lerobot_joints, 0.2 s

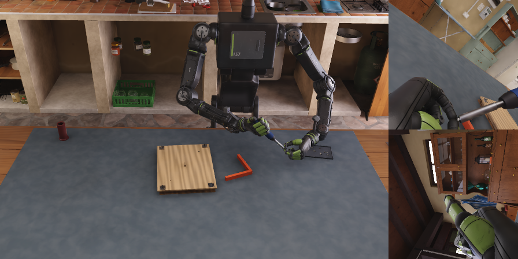R joints 29 16 -62 83 58 39 90, 506 65 290, 13 74 66, 99 -13 -6, 0, tips 65 95 80, 22 44 71, 5 43 73, -11 40 73, -29 44 71. L joints 11 39 -32 79 138 -35 -19, 478 153 90, -1 -98 -19, -100 -1 6, 0, tips 18 -40 106, 19 -53 108, 6 -43 72, -10 -41 64, -21 -40 57. Torso joints 470. Base. Camera 1916 -252 1201, -82 0 -57, 0 100 1
{"right_j1.pos": 28.8, "right_j2.pos": 15.7, "right_j3.pos": -62.0, "right_j4.pos": 83.1, "right_j5.pos": 58.3, "right_j6.pos": 38.8, "right_j7.pos": 90.4, "right_grip.pos": 0, "right_thumb_x.pos": 65.2, "right_thumb_y.pos": 95.1, "right_thumb_z.pos": 79.9, "right_index_x.pos": 22.3, "right_index_y.pos": 44.4, "right_index_z.pos": 70.8, "right_middle_x.pos": 5.0, "right_middle_y.pos": 43.2, "right_middle_z.pos": 72.5, "right_ring_x.pos": -11.2, "right_ring_y.pos": 40.5, "right_ring_z.pos": 72.7, "right_little_x.pos": -28.9, "right_little_y.pos": 44.4, "right_little_z.pos": 70.7, "left_j1.pos": 11.2, "left_j2.pos": 39.4, "left_j3.pos": -31.7, "left_j4.pos": 79.0, "left_j5.pos": 138.0, "left_j6.pos": -35.1, "left_j7.pos": -19.4, "left_grip.pos": 0, "left_thumb_x.pos": 17.6, "left_thumb_y.pos": -39.7, "left_thumb_z.pos": 106.0, "left_index_x.pos": 19.2, "left_index_y.pos": -52.9, "left_index_z.pos": 107.8, "left_middle_x.pos": 6.4, "left_middle_y.pos": -43.0, "left_middle_z.pos": 71.5, "left_ring_x.pos": -10.2, "left_ring_y.pos": -40.8, "left_ring_z.pos": 63.5, "left_little_x.pos": -21.2, "left_little_y.pos": -39.6, "left_little_z.pos": 57.4, "t1.pos": 469.5, "forward.pos": 0.0, "left.pos": 0.0, "turn_left.pos": 0.0}

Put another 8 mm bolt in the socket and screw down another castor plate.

{"right_j1.pos": 28.7, "right_j2.pos": 15.7, "right_j3.pos": -61.9, "right_j4.pos": 83.4, "right_j5.pos": 58.5, "right_j6.pos": 38.6, "right_j7.pos": 90.2, "right_grip.pos": 0, "right_thumb_x.pos": 64.4, "right_thumb_y.pos": 95.4, "right_thumb_z.pos": 79.3, "right_index_x.pos": 22.3, "right_index_y.pos": 44.4, "right_index_z.pos": 67.0, "right_middle_x.pos": 5.0, "right_middle_y.pos": 43.3, "right_middle_z.pos": 67.6, "right_ring_x.pos": -11.5, "right_ring_y.pos": 41.4, "right_ring_z.pos": 68.2, "right_little_x.pos": -28.9, "right_little_y.pos": 43.9, "right_little_z.pos": 68.8, "left_j1.pos": 7.2, "left_j2.pos": 37.4, "left_j3.pos": -27.5, "left_j4.pos": 81.2, "left_j5.pos": 138.1, "left_j6.pos": -32.2, "left_j7.pos": -24.5, "left_grip.pos": 0, "left_thumb_x.pos": 17.9, "left_thumb_y.pos": -40.5, "left_thumb_z.pos": 105.4, "left_index_x.pos": 19.3, "left_index_y.pos": -52.5, "left_index_z.pos": 107.1, "left_middle_x.pos": 6.3, "left_middle_y.pos": -43.1, "left_middle_z.pos": 70.9, "left_ring_x.pos": -10.3, "left_ring_y.pos": -40.8, "left_ring_z.pos": 63.5, "left_little_x.pos": -21.5, "left_little_y.pos": -39.6, "left_little_z.pos": 57.7, "t1.pos": 469.6, "forward.pos": -0.1, "left.pos": 0.0, "turn_left.pos": 0.0}
